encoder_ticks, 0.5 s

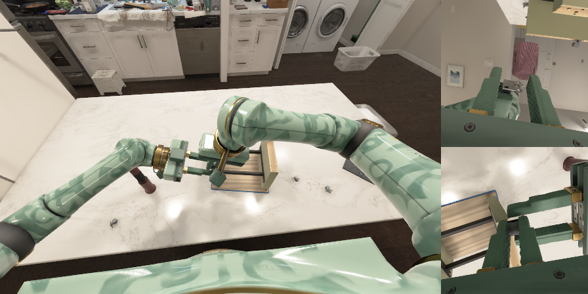R joints 67 24 -72 127 100 -115 -40, 348 -11 292, 16 28 -95, 12 95 30, 12. L joints 35 38 -53 109 123 -59 125, 362 1 269, -12 -94 -31, 98 -16 12, 32. Torso joints 410. Base. Camera 117 -8 679, 60 -6 -79, -11 -99 0
2812,2325,1225,3488,3187,745,1590,12,2451,2479,1449,3289,3446,1380,3465,32,410,0,0,2048

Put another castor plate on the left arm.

2825,2339,1230,3502,3207,744,1595,0,2441,2534,1476,3286,3505,1322,3393,35,410,0,0,2048
